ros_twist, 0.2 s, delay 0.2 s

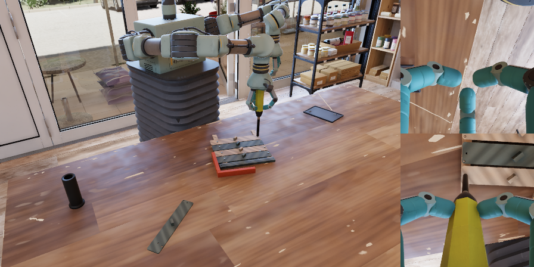R 518 32 137, 0 -2 -100, -86 -51 1, 25, tips 0 -23 132, 18 9 132, -16 10 131. L 369 296 173, 0 -1 -100, -88 -47 0, 15, tips 0 15 132, 13 -8 133, -14 -8 133. Base. Camera 1198 -836 654, -67 56 -49, 66 75 -5

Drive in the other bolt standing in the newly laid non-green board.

right_twist: {linear: {x: 0.004, y: -0.006, z: -0.001}, angular: {x: 0.00, y: 0.00, z: 0.00}}
right_gripper: {position: 0.010}
right_thumb: {thumb_x: 0.000, thumb_y: 0.000, thumb_z: 0.000}
right_index: {index_x: 0.000, index_y: 0.000, index_z: 0.000}
right_middle: {middle_x: 0.000, middle_y: 0.000, middle_z: 0.000}
left_twist: {linear: {x: 0.000, y: 0.000, z: 0.000}, angular: {x: 0.00, y: 0.00, z: 0.00}}
left_gripper: {position: 0.015}
left_thumb: {thumb_x: 0.000, thumb_y: 0.000, thumb_z: 0.000}
left_index: {index_x: 0.000, index_y: 0.000, index_z: 0.000}
left_middle: {middle_x: 0.000, middle_y: 0.000, middle_z: 0.000}
cmd_vel: {linear: {x: 0.000, y: 0.000}, angular: {z: 0.00}}
